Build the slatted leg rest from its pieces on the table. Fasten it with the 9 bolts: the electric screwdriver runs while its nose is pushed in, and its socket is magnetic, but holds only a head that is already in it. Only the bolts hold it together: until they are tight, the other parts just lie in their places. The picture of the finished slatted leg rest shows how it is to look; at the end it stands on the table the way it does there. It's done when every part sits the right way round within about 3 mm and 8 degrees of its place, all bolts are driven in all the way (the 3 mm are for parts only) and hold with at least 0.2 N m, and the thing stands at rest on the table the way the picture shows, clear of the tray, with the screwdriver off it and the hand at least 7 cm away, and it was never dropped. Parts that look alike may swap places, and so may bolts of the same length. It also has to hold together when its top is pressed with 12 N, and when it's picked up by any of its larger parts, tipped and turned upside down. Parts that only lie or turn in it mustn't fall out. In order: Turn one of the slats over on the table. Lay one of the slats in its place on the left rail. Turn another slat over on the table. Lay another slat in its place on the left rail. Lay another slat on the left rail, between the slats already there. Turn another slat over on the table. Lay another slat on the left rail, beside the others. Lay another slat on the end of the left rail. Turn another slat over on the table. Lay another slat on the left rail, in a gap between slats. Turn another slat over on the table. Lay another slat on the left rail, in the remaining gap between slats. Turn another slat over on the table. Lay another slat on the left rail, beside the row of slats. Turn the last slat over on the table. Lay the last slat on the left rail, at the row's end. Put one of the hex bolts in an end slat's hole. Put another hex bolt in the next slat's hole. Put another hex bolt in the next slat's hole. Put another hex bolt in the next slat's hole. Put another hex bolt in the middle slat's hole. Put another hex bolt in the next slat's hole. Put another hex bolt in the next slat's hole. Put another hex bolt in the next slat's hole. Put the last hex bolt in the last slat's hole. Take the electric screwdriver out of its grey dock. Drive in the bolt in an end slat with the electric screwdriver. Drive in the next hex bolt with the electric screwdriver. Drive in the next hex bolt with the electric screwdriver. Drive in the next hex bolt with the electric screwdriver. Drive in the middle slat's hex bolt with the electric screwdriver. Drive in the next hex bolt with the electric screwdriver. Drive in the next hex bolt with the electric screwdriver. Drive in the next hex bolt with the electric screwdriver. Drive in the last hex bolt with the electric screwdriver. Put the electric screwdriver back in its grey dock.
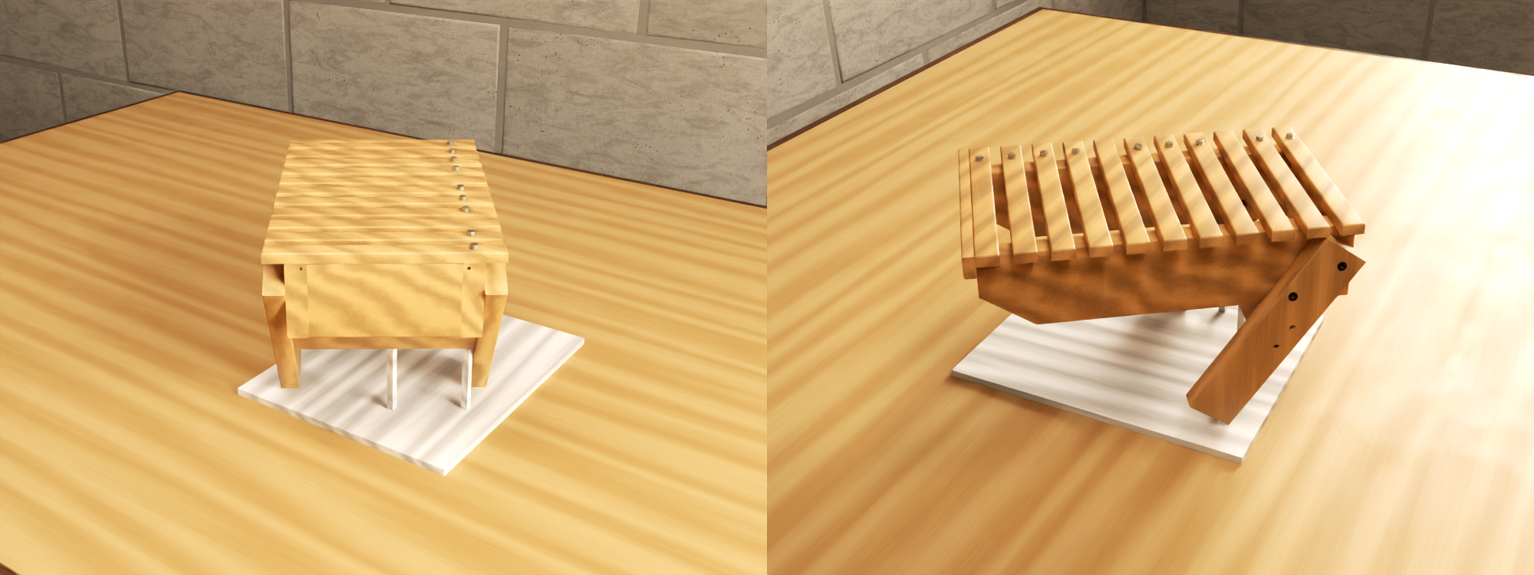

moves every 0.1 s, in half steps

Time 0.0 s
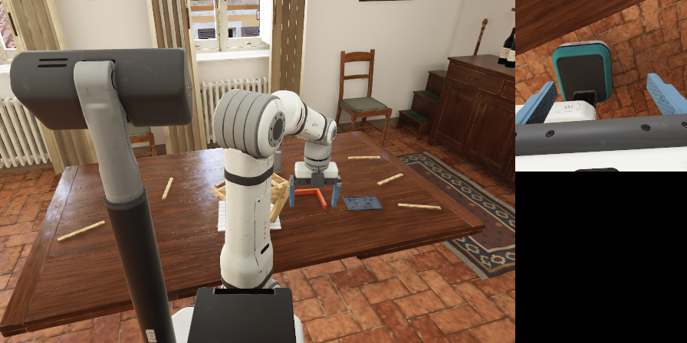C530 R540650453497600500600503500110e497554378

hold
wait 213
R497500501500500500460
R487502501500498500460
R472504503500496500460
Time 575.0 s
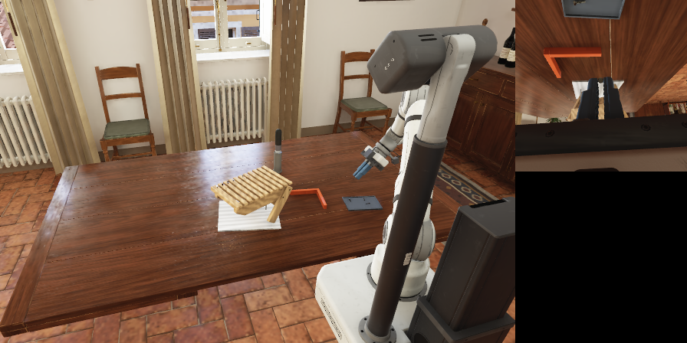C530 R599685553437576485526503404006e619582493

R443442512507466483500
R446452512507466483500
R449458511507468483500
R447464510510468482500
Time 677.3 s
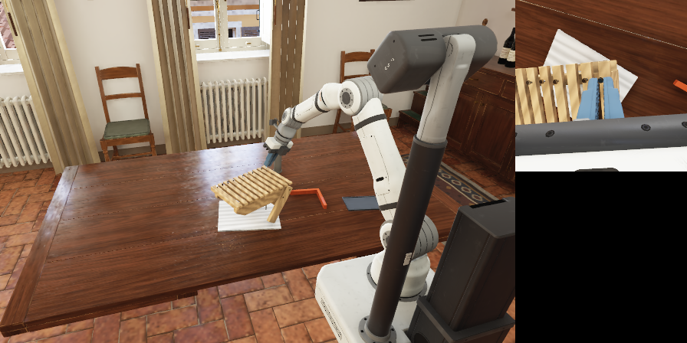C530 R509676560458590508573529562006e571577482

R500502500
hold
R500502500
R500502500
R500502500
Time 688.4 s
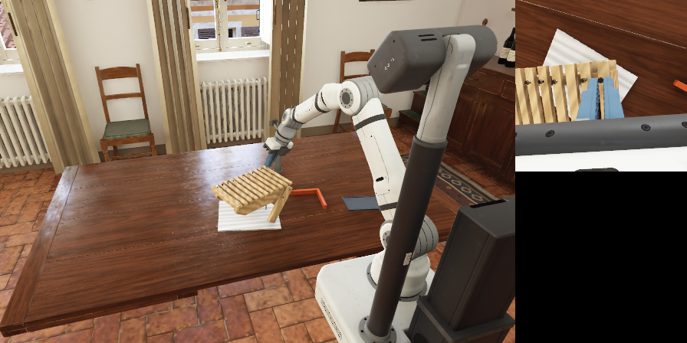C530 R509677560458590508573529562006e571577482

R500502500
R498502499
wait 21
R498500499
R498496499
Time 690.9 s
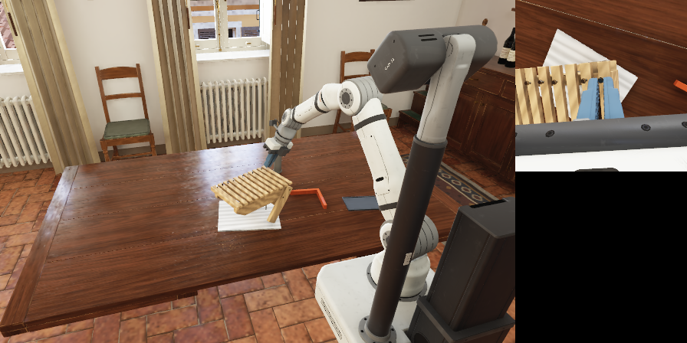C530 R509677560458590508573529562006e571577482

hold
R501496498
R502498501
R502498501
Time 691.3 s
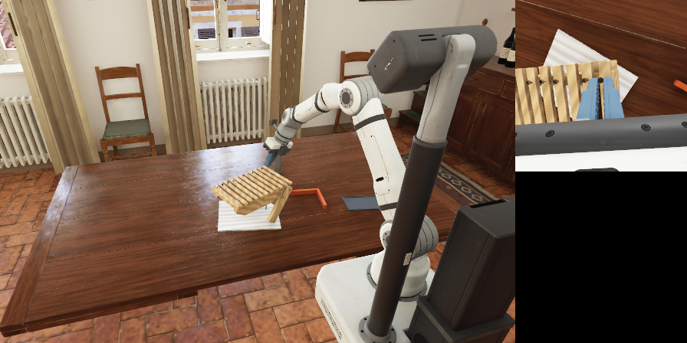C530 R509676560458590508573529562006e571577482

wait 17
R500500500
R500502500
hold
R498502499
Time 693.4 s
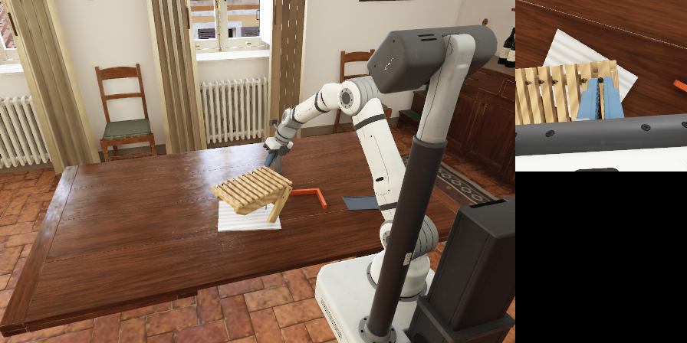C530 R509677560458590508573529562006e571577482

R499502497
R501502498
hold
R500502500
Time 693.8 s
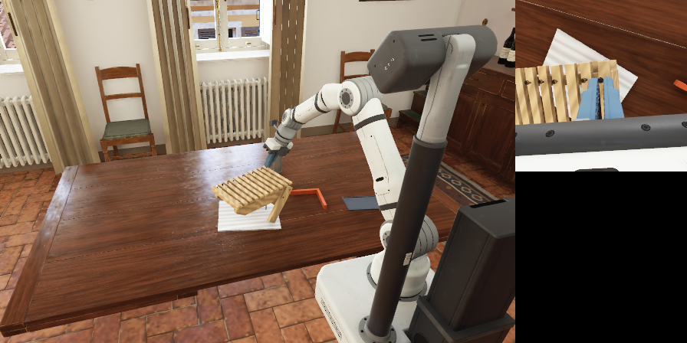C530 R509677560458590508573529562006e571577482

hold
R500502500
hold
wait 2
R499500497
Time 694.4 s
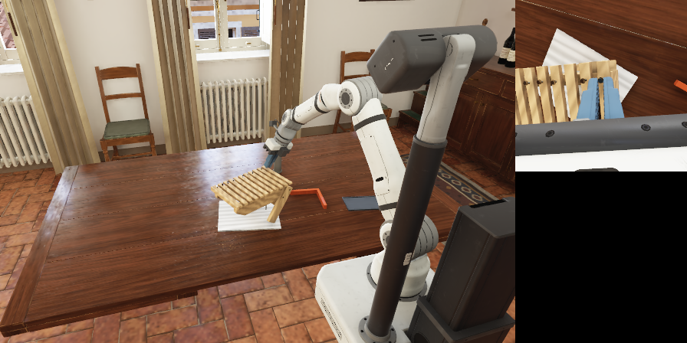C530 R509678560458590508573529562006e571577482

hold
R500500500
hold
hold
hold
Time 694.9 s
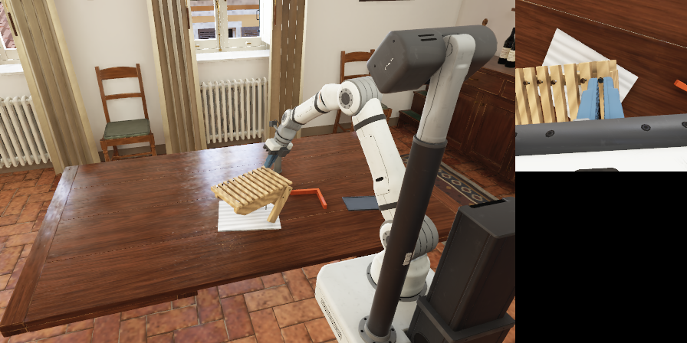C530 R509678560458590508573529562006e571577482

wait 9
R500502500
hold
R500502500
R501502498
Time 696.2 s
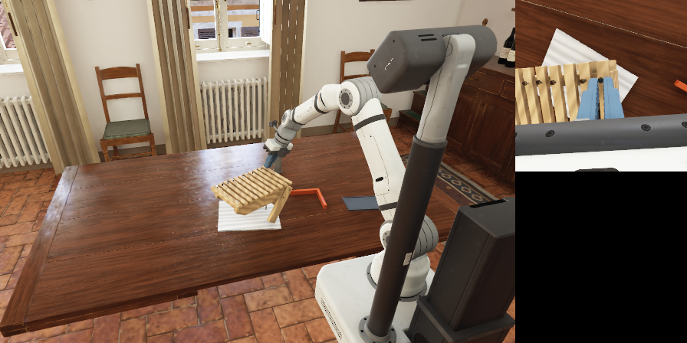C530 R509678560458590508573529562006e571577482

hold
hold
R500500500
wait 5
R500500500500500500515
R500500500500500500506
hold
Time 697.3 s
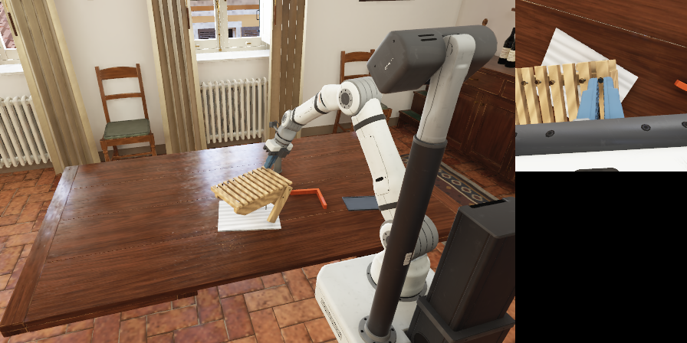C530 R509679560458590508573529562009e571577483

hold
hold
hold
hold
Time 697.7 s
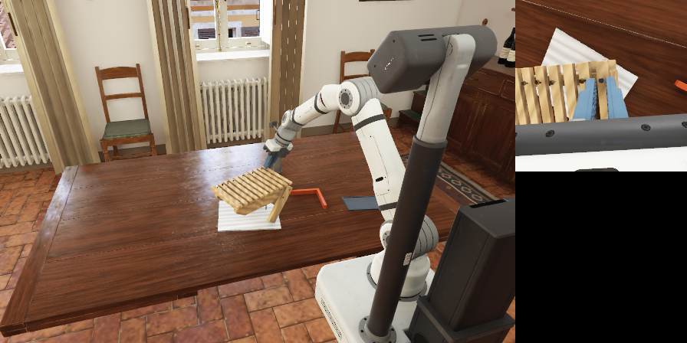C530 R509679560458590508573529562012e571577483

hold
hold
hold
hold
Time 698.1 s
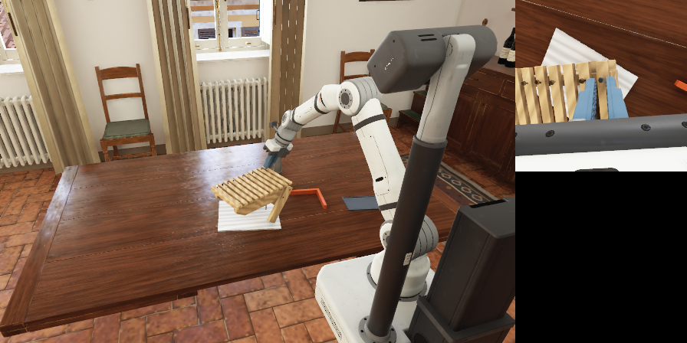C530 R509679560458590508573529562012e571577483

hold
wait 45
R500498500
R500488500
R503476499498500499538
